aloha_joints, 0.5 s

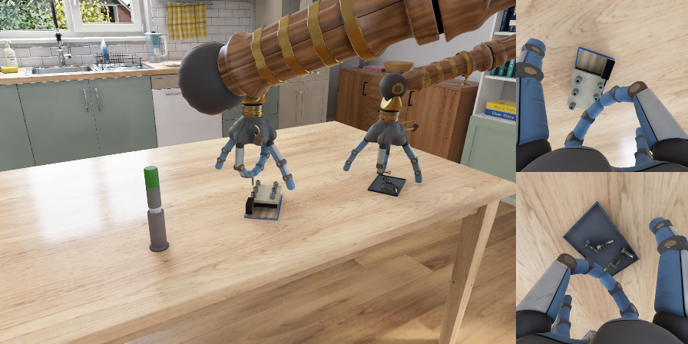R joints 71 77 -116 111 67 -72 -63, 550 -380 51, 0 0 -100, -34 94 0, 0, tips 0 -9 163, 115 0 177, 0 8 161, -116 0 177. L joints 22 69 -91 79 69 -85 -22, 739 33 103, 0 0 -100, -17 99 0, 0, tips 0 9 162, 127 0 172, 0 -10 162, -127 0 171. Torso joints 383. Base. Camera 19 726 524, 66 -65 -38, -70 -71 0
[0.386, 1.200, -1.587, 1.373, 1.208, -1.485, -0.392, 0.00, 0.000, 0.009, 0.162, 0.127, 0.000, 0.172, 0.000, -0.010, 0.162, -0.127, 0.000, 0.171, 1.242, 1.337, -2.022, 1.946, 1.168, -1.252, -1.096, 0.00, 0.000, -0.009, 0.163, 0.115, 0.000, 0.177, 0.000, 0.008, 0.161, -0.116, 0.000, 0.177, 0.383, 0.000, 0.000, 0.000]

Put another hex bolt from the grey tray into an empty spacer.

[0.377, 1.180, -1.601, 1.347, 1.192, -1.458, -0.399, 0.00, 0.000, 0.006, 0.160, 0.127, 0.000, 0.171, 0.000, -0.006, 0.159, -0.127, 0.000, 0.171, 1.243, 1.338, -2.021, 1.947, 1.169, -1.253, -1.096, 0.00, 0.000, -0.005, 0.159, 0.115, 0.000, 0.177, 0.000, 0.002, 0.157, -0.115, 0.000, 0.177, 0.383, 0.000, 0.000, 0.000]
